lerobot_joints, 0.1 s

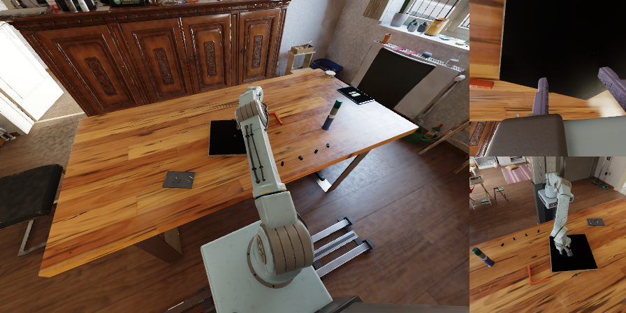R joints 11 72 -29 47 20 72 102, 745 -236 82, 16 7 -98, -35 94 1, 72. Torso joints 521. Base. Camera 11 155 744, 59 -25 -77, -39 -92 0
{"j1.pos": 10.7, "j2.pos": 71.6, "j3.pos": -29.3, "j4.pos": 47.5, "j5.pos": 19.8, "j6.pos": 72.4, "j7.pos": 101.7, "grip.pos": 100, "t1.pos": 521.0, "forward.pos": 0.0, "left.pos": 0.0, "turn_left.pos": 0.0}

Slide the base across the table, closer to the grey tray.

{"j1.pos": 11.0, "j2.pos": 72.2, "j3.pos": -28.6, "j4.pos": 46.9, "j5.pos": 26.6, "j6.pos": 65.3, "j7.pos": 108.3, "grip.pos": 100, "t1.pos": 521.0, "forward.pos": 0.0, "left.pos": 0.0, "turn_left.pos": 0.0}
